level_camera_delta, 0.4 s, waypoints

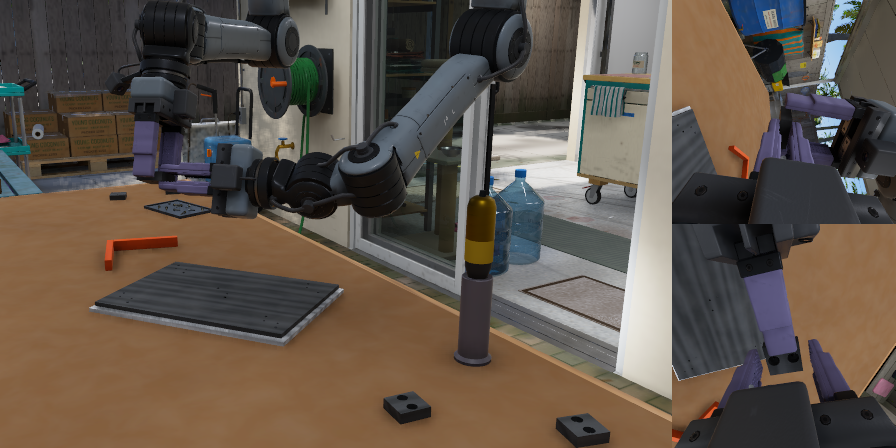R -250 183 967, -6 94 -33, -25 -34 -91, 56. L -226 190 957, -97 1 24, 8 -94 33, 12. Base. Camera 400, 0 26 97, 100 -1 0

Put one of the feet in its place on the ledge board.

R500500500500500500463 L500500500500500500488
